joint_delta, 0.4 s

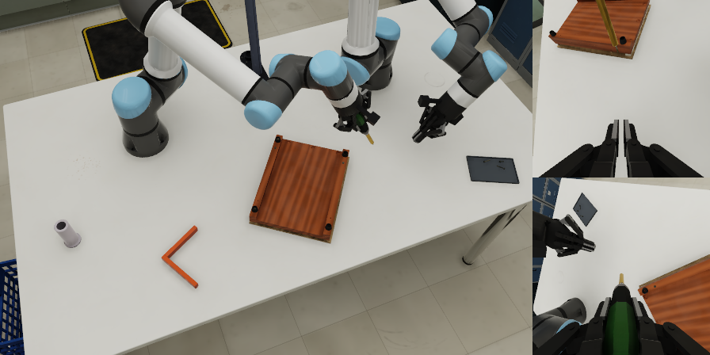R joints 39 14 99 131 68 20, 407 151 240, -2 47 -88, 38 -81 -44, 28. L joints -32 -7 133 108 62 33, 438 365 120, 1 -54 -84, -94 29 -19, 6. Camera 1102 -386 1228, -52 19 -83, 35 94 0

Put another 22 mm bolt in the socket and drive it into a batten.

R582560319228683745472 L490531456513547174502
